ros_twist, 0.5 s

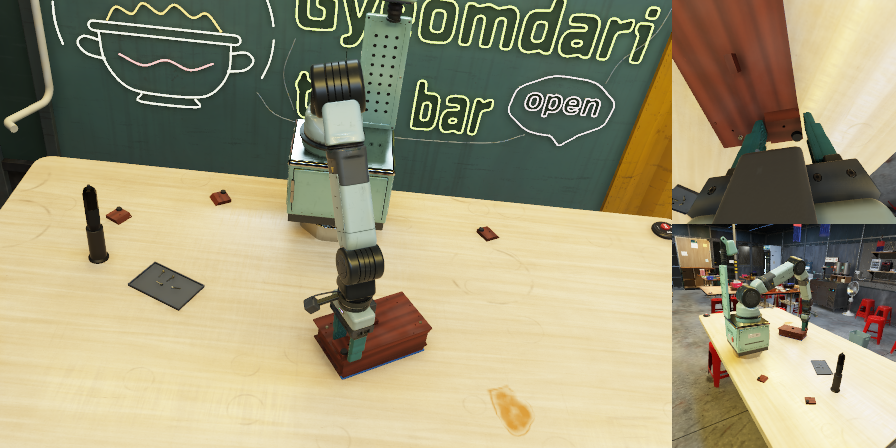R 514 42 837, 0 0 -100, 86 51 -1, 54. Camera 1511 -35 1917, -79 2 -61, -4 99 9

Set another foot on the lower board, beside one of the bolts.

twist: {linear: {x: -0.025, y: -0.031, z: 0.071}, angular: {x: 0.00, y: 0.00, z: -0.05}}
gripper: {position: 0.064}
